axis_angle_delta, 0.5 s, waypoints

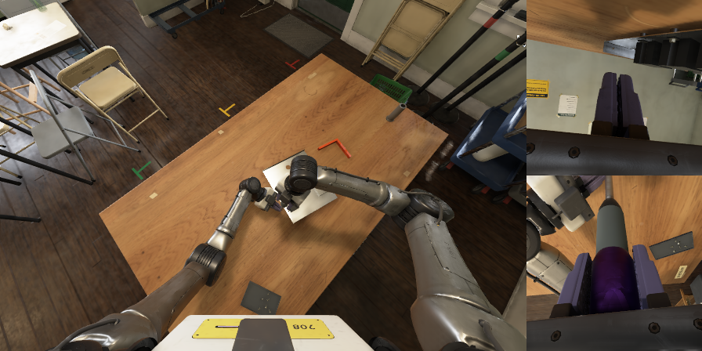R 359 -79 276, -20 16 -97, -65 -76 1, 36. L 370 -67 71, -42 -72 -55, 86 -51 0, 2. Base. Head 0 69. Camera 216 0 883, 36 0 -93, 0 -100 0

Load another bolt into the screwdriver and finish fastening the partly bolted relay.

right position: -0.1 -0.4 0.0; rotation: 0.01 0.00 1.00 42.3; gripper: 0.0
left position: 0.0 0.0 -0.1; rotation: -0.23 -0.80 -0.55 0.2; gripper: 0.0
base: 0.1 0.0 0.0
head: 0.8 0.0
